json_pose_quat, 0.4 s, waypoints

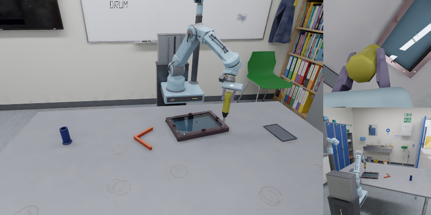R 679 139 970, 41 -26 -87, -55 -84 -1, 34. Base. Camera 1552 -289 1414, -87 10 -48, 11 99 0
{"arm": {"position": [0.679, 0.139, 0.970], "rotation": [0.069, 0.927, -0.278, 0.243], "gripper": 0.034}, "base": [0.000, 0.000, 0.000]}

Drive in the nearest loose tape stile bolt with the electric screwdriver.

{"arm": {"position": [0.679, 0.138, 0.965], "rotation": [0.071, 0.927, -0.282, 0.238], "gripper": 0.024}}
